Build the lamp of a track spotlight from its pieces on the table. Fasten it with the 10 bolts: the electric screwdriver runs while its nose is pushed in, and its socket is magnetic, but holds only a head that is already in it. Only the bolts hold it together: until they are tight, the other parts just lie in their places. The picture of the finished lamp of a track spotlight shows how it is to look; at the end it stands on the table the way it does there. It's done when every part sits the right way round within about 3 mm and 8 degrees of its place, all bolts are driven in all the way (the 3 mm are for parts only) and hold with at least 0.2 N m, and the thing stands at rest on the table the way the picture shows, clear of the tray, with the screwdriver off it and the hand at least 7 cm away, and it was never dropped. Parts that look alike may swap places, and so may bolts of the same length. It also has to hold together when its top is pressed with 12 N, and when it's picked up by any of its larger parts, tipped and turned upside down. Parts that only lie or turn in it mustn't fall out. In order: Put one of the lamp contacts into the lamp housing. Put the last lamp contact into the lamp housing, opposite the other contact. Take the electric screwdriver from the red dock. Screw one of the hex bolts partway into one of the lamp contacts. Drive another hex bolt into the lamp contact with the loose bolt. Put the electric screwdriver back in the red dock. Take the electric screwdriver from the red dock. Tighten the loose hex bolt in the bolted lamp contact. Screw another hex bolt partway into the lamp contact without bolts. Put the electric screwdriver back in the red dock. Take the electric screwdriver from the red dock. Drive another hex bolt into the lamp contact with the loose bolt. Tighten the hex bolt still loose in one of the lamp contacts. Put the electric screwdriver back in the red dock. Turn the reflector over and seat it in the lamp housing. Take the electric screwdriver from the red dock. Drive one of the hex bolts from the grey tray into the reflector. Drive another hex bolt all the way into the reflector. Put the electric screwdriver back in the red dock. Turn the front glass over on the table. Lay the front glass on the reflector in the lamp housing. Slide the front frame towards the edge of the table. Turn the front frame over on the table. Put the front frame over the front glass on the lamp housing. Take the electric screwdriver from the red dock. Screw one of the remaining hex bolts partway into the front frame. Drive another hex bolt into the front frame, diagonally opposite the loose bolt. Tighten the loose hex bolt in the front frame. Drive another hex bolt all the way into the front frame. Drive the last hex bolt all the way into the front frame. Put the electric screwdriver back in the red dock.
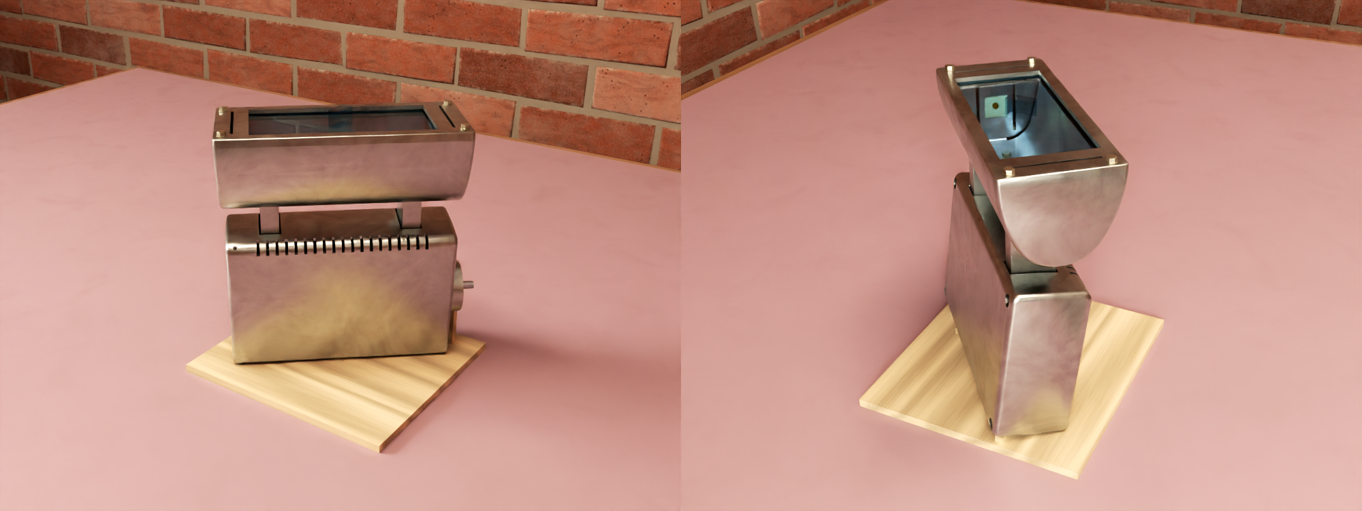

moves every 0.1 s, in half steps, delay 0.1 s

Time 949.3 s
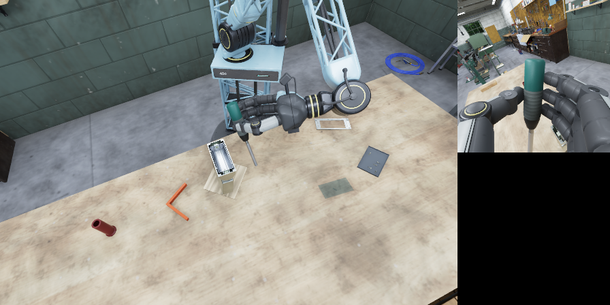C555 R501613358404529505517542589025t500474675i530523678m500523677r470523677e536541453

R579450465460520472500
R583458466460522472500
R585464468461526470500
R587472471461528470500
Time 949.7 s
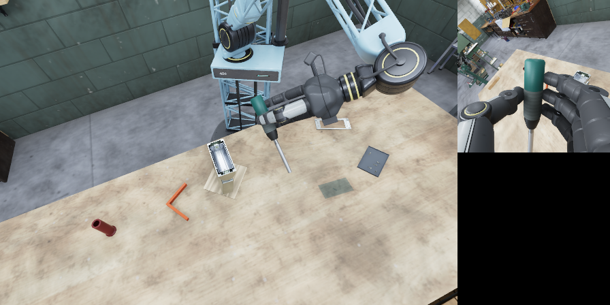C555 R519603350414551508541559569025t500474675i530523677m500523677r470523677e538544450

R586478472461530470500r500488496
R587484476464532470500
R589492478466534472500
R590500479468536472500
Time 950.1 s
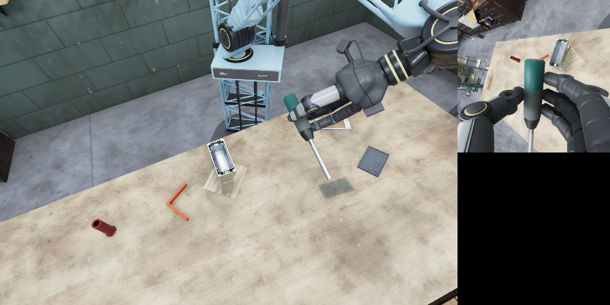C555 R539598345430571509568562539025t500474675i530523677m500523677r470523677e542551444

R593504482468536472500
R590512485471538472500
R589518490473540471500
R589528490474542472500
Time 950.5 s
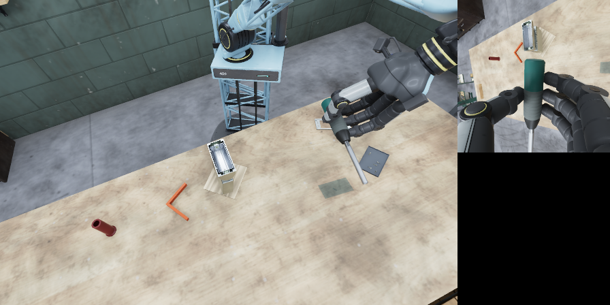C555 R557599341446584508584553509025t500474675i530523677m500523677r470523677e545557440

R591532495477544472500
R591538498478544471500
R589542499480544472500
R588548503483542472500
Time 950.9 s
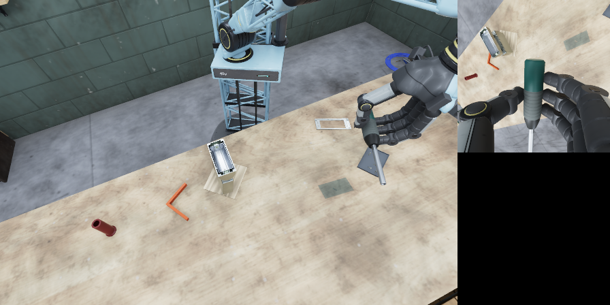C555 R579607340469595506590531468025t500474675i530523677m500523677r470523677e548561437

R586552504485542473500
R582556506487542474500i500488496
R582558506487542474500
R582560509490542474500
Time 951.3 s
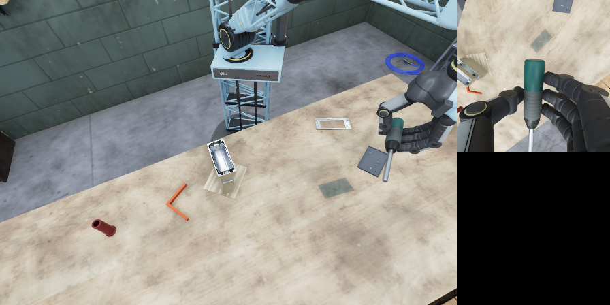C555 R598619341489599502579510439025t500474675i530523677m500523677r470523677e550559440

R579564511492542474500
R575566513494540476500e515488525
R573568514494538476500
R574570515495538477500
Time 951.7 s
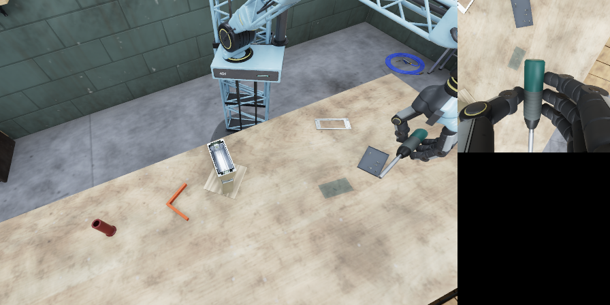C555 R616632343506600498557494418025t500474675i530523677m500523677r470523677e554558445

R572570518497538479500
R570572519498538477500
R567576522498538477500
R563578521499536479500
